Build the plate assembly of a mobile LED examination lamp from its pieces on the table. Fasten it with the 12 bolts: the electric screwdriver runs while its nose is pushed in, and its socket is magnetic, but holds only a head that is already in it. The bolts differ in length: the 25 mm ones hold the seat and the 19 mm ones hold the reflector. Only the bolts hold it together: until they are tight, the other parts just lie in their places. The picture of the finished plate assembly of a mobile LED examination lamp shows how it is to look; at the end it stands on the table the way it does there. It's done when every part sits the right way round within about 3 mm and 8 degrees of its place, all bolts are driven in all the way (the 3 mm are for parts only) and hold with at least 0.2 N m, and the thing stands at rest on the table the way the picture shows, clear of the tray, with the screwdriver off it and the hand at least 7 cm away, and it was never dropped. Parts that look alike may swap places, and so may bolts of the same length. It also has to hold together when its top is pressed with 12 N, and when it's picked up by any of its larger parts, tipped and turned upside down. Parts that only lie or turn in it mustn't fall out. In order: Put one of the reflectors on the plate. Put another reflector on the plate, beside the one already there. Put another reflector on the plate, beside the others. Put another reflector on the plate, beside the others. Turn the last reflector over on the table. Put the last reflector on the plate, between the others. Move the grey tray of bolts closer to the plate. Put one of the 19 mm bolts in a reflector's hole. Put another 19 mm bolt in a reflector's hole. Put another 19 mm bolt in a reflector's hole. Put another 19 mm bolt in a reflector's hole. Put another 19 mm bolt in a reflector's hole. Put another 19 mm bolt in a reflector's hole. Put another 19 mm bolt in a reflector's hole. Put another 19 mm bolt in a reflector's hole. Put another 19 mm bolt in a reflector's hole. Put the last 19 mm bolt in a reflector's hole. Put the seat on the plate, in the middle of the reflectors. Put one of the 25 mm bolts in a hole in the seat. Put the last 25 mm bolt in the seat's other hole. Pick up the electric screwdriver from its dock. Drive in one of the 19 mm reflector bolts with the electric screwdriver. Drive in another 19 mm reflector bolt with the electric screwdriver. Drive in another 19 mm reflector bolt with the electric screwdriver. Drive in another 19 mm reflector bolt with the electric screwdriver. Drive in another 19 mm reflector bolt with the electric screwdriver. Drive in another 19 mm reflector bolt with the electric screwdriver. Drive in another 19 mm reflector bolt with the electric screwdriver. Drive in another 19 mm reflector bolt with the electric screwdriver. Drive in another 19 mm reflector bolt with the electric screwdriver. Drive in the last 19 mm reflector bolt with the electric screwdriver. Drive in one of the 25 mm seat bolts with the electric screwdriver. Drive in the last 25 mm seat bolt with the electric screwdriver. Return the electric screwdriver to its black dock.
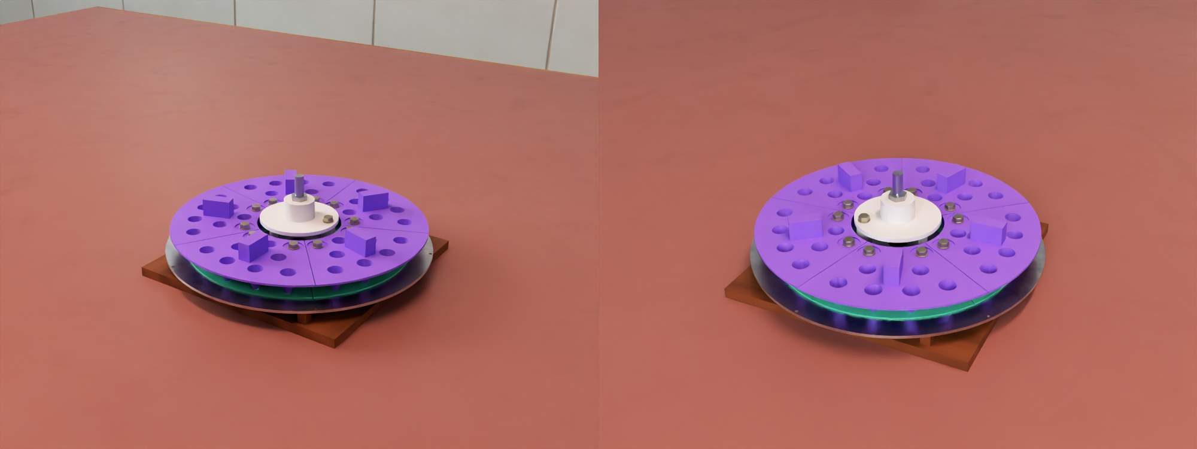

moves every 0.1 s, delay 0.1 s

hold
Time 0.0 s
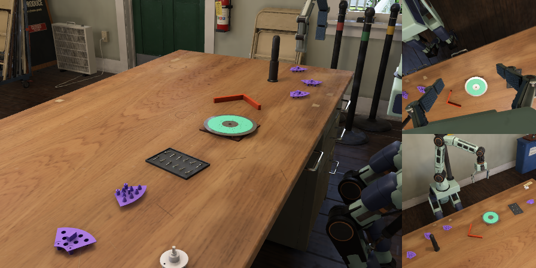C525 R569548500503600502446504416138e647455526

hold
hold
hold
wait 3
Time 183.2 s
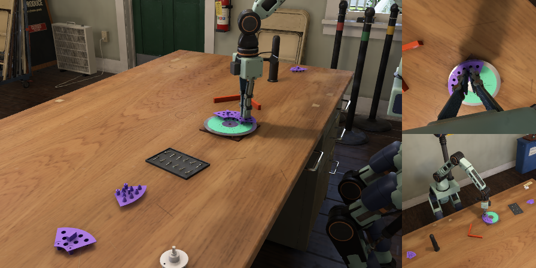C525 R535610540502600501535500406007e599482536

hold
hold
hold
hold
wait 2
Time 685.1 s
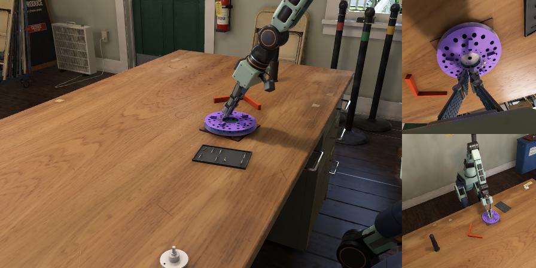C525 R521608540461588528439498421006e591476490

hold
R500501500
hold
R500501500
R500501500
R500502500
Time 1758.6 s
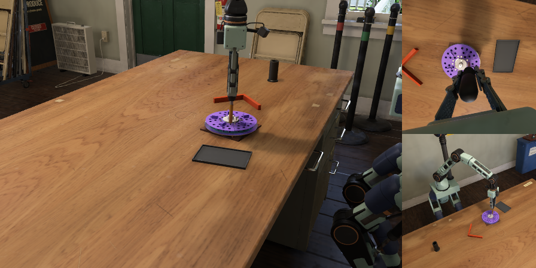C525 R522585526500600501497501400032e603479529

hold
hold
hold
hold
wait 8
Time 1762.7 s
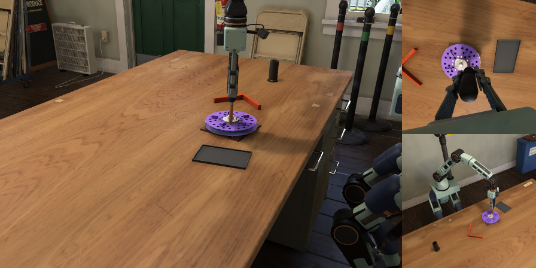C525 R522586526500600501497501400032e602480529

hold
R500504501
hold
hold
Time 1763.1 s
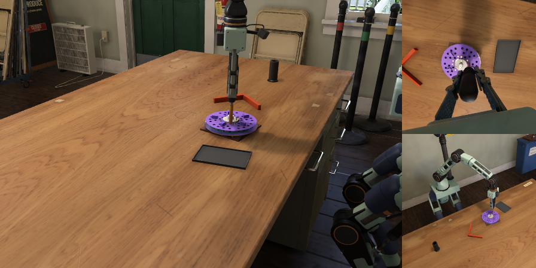C525 R522586526500600501497501400032e602480529

R500504500
hold
hold
R500504501
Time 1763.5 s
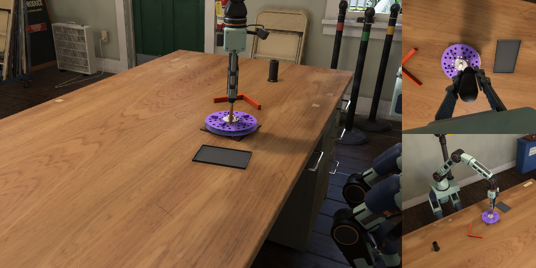C525 R522586526500600501497501400032e602480529

hold
hold
R500504500
hold
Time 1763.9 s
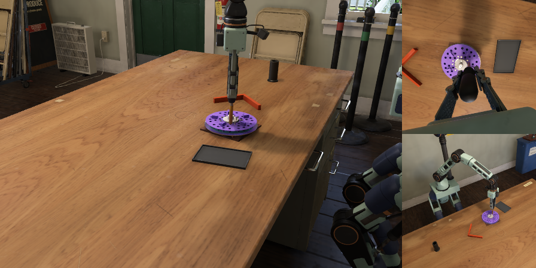C525 R522587526500600501497501400032e602480529

R500504500
hold
hold
R500504501
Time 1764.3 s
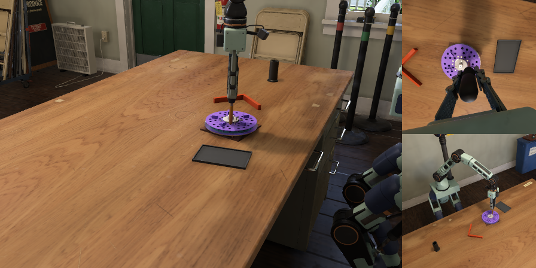C525 R522587526500600501497501400032e602480529

hold
R500504500
hold
hold
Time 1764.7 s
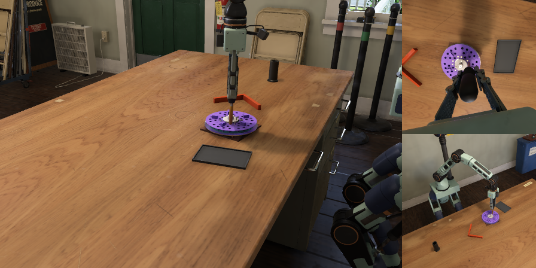C525 R522587526500600501497501400032e602480529

hold
R500504501
hold
hold
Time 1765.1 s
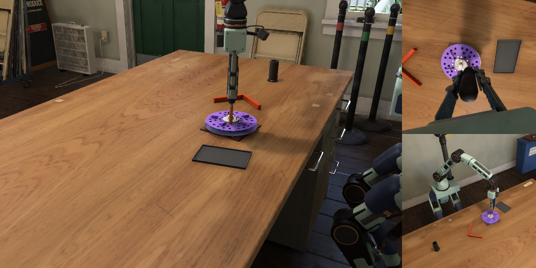C525 R522587526500600500497500400032e602480529

hold
R500504500
hold
R500504501
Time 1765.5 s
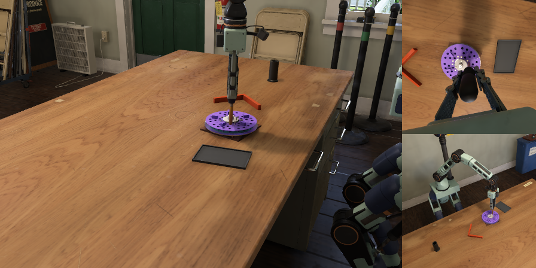C525 R522587526500600501497501400032e602480529

R500504501
hold
R500504500
hold
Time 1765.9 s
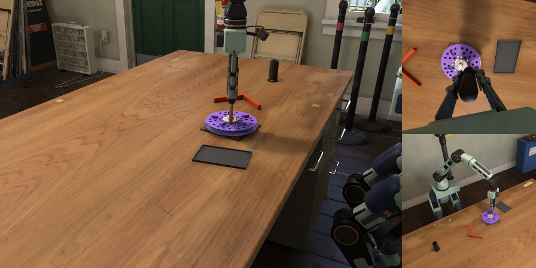C525 R522587526500600501497501400032e602480529

hold
R500504500
hold
hold
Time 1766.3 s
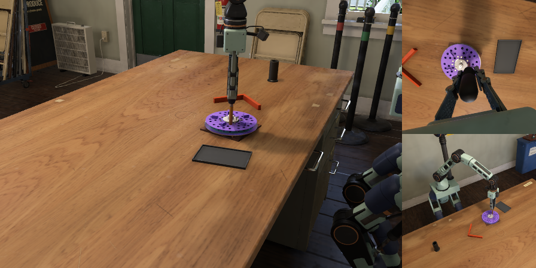C525 R522587526500600501497501400032e602480529

hold
R500503500
R500501500
R500499500
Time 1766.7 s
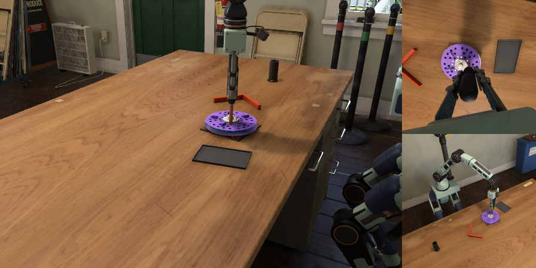C525 R522587526500600501497501400032e602480529

hold
hold
hold
hold
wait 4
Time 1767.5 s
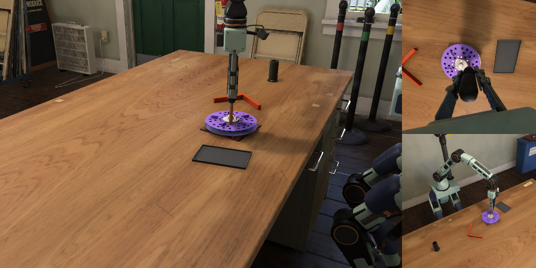C525 R522587526500600501497501400032e602480529

hold
hold
hold
hold
